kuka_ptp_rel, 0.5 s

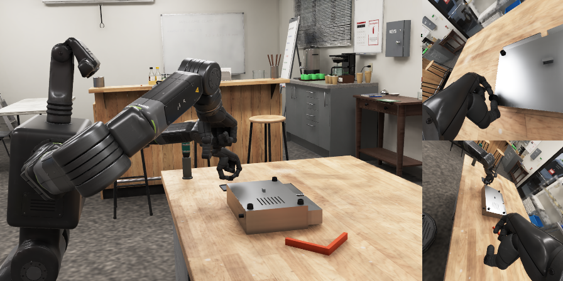R joints 136 67 -96 110 123 -75 -14, 419 -231 1064, 0 0 -100, 49 87 -1, 17, tips 17 24 106, 17 69 107, 6 43 74, -10 40 66, -21 39 59. L joints 82 55 -69 103 46 -88 74, 574 318 850, 0 -1 -100, -87 -50 0, 6, tips 19 -33 106, 19 -62 108, 7 -45 62, -10 -43 56, -22 -42 51. Torso joints 188. Base. Camera 242 -1257 1303, 17 97 -19, 98 -18 -4

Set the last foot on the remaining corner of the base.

R: GRIP(17.9)
L: PTP_REL {A1 -0.70, A2 -0.85, A3 -0.31, A4 -0.49, A5 -0.89, A6 0.39, A7 0.62}
L: GRIP(0.0)
